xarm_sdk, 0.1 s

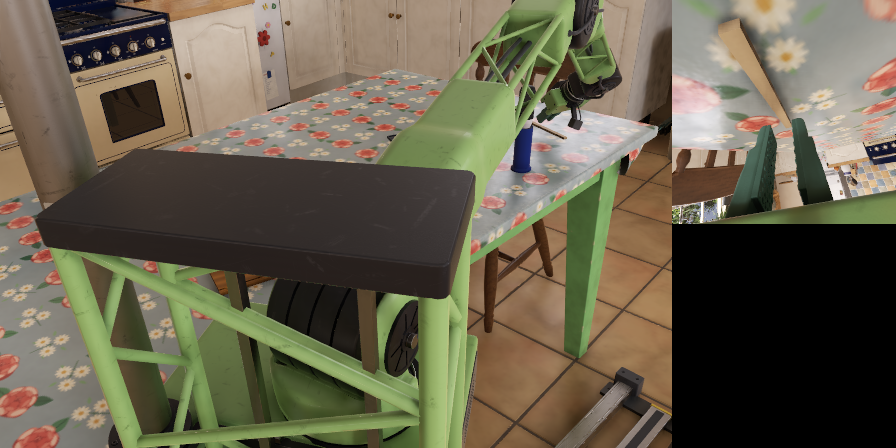R 1220 -185 27, 54 46 -71, -65 76 0, 18. Base. Camera -414 -175 633, 81 31 -50, 31 -95 -7
arm.set_servo_cartesian([1220.3, -185.0, 27.2, 179.9, 44.9, -139.7])
arm.set_gripper_position(147)
base.move(0.0, 0.0, 0.0)

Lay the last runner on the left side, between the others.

arm.set_servo_cartesian([1220.5, -186.5, 13.4, 180.0, 44.9, -139.3])
